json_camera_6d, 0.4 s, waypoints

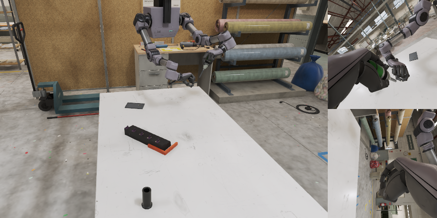R 230 -178 1736, 75 65 14, 42 -63 65, 0, tips 15 40 108, 21 51 110, 5 44 67, -12 41 59, -27 39 53. L 315 -335 1683, -38 88 29, 85 20 50, 28, tips 14 -25 124, 22 -68 125, 5 -68 125, -12 -43 56, -28 -40 51. Base. Camera 831, 2 -89 -45
{"right": {"position": [0.230, -0.178, 1.736], "rotation": [-0.512, 0.431, 0.743, 0.423, -0.626, 0.655], "gripper": 0.000, "thumb": [0.015, 0.040, 0.108], "index": [0.021, 0.051, 0.110], "middle": [0.005, 0.044, 0.067], "ring": [-0.012, 0.041, 0.059], "little": [-0.027, 0.039, 0.053]}, "left": {"position": [0.315, -0.335, 1.683], "rotation": [-0.378, -0.437, 0.816, 0.845, 0.197, 0.496], "gripper": 0.028, "thumb": [0.014, -0.025, 0.124], "index": [0.022, -0.068, 0.125], "middle": [0.005, -0.068, 0.125], "ring": [-0.012, -0.043, 0.056], "little": [-0.028, -0.040, 0.051]}, "base": [0.000, 0.000, 0.000]}

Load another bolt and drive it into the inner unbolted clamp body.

{"right": {"position": [0.256, -0.203, 1.722], "rotation": [-0.437, 0.563, 0.701, 0.346, -0.614, 0.709], "gripper": 0.000, "thumb": [0.016, 0.045, 0.106], "index": [0.021, 0.047, 0.107], "middle": [0.005, 0.044, 0.067], "ring": [-0.011, 0.042, 0.060], "little": [-0.027, 0.039, 0.054]}, "left": {"position": [0.315, -0.336, 1.682], "rotation": [-0.378, -0.436, 0.817, 0.846, 0.197, 0.496], "gripper": 0.013, "thumb": [0.017, -0.057, 0.113], "index": [0.022, -0.050, 0.119], "middle": [0.004, -0.050, 0.117], "ring": [-0.012, -0.042, 0.056], "little": [-0.027, -0.040, 0.051]}, "base": [0.000, 0.000, 0.000]}
